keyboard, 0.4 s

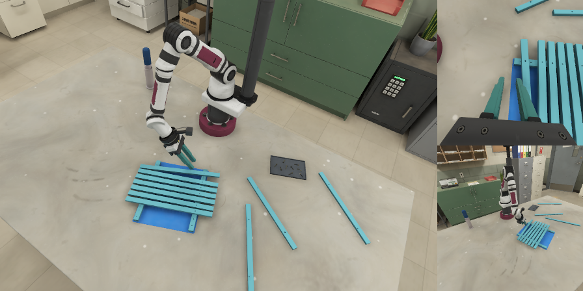R -30 873 659, 52 85 -8, -16 0 -99, 26. Camera 902, 7 75 65, 100 -9 0

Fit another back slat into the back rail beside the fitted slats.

> a1 f4 s11
